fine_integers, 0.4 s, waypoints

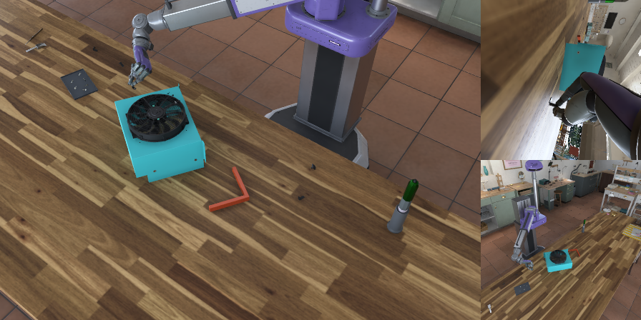R 604 -476 45, 80 -15 -58, 19 98 1, 0, tips 15 40 122, 17 54 121, 7 33 75, -8 29 67, -17 31 60. Base. Camera 1533 699 1344, -51 -37 -77, -59 81 0
60425,-47645,4532,2172,21782,-942,0,1516,3977,12199,1700,5409,12054,655,3286,7453,-808,2900,6682,-1736,3054,5964,0,0,0

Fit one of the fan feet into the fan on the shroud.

60345,-42788,9696,1800,21827,-750,0,1611,4827,11889,1789,4832,11886,672,3306,7447,-825,2904,6502,-1680,3062,6050,-2,-2,0
